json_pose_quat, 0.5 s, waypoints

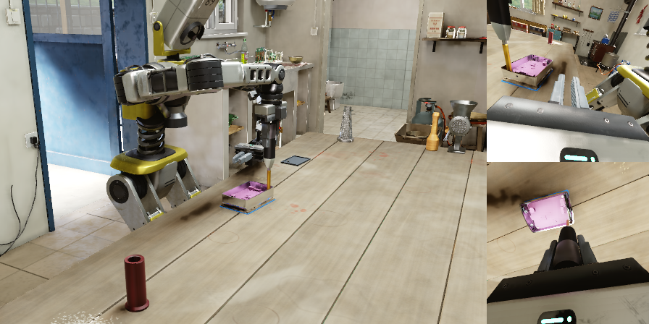R 391 2 194, -1 0 -100, 14 99 0, 36. L 231 96 87, 0 -100 -6, -100 0 -1, 14. Base. Camera 967 -1302 553, -44 85 -29, 89 46 1
{"right": {"position": [0.391, 0.002, 0.194], "rotation": [0.005, -0.072, -0.997, -0.001], "gripper": 0.036}, "left": {"position": [0.231, 0.096, 0.087], "rotation": [0.485, 0.511, -0.517, 0.486], "gripper": 0.014}, "base": [0.000, 0.000, 0.000]}

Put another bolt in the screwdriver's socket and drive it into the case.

{"right": {"position": [0.391, 0.002, 0.186], "rotation": [0.005, -0.073, -0.997, -0.003], "gripper": 0.026}, "left": {"position": [0.241, 0.177, 0.085], "rotation": [0.439, 0.446, -0.643, 0.441]}}
